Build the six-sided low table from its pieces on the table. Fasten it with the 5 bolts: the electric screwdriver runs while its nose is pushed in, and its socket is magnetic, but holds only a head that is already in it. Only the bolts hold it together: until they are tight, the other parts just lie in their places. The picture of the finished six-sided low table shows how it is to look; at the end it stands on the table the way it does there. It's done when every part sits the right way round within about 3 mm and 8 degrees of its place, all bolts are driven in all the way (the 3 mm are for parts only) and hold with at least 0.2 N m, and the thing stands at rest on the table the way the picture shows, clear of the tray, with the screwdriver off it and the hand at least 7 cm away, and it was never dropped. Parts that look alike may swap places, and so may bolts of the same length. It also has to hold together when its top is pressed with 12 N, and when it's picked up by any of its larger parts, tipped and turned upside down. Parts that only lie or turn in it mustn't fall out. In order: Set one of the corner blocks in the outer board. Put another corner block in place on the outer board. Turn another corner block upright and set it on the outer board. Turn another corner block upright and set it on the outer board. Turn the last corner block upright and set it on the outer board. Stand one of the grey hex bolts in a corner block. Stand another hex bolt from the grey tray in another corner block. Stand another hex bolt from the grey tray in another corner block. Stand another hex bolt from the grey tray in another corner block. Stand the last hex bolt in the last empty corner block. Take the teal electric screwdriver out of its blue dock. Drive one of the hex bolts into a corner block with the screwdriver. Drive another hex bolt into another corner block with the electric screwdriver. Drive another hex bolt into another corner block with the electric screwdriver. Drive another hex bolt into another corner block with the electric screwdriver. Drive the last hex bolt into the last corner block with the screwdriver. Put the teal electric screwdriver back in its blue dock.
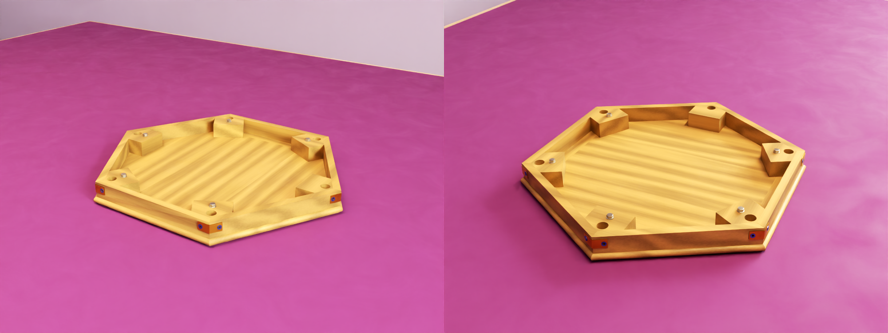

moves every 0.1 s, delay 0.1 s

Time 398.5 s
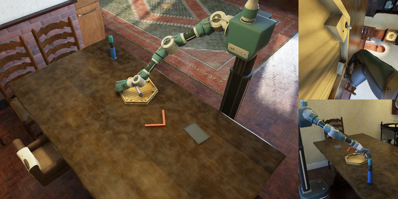C546 R436803573462556574414508450000t518536606i518558607m507544565r490542557l478541552e531724588

Rm499500506r500498506l500500504
Rm499500506r500499504l500500502
Rt500499501m500500502r500499503l500500502
Rm500500502r500500502
Rm500500502r500500502
Rl500500502
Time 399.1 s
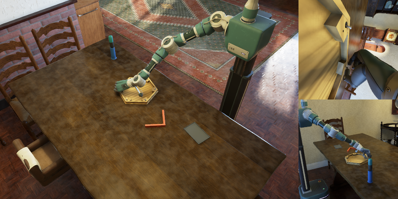C546 R436803573462556574414508450005t518532607i518562608m506543573r490540564l478540558e531724588

Rm500500502r500500502
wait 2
R503496498
R505489494l501499500
R506482491
R506476493
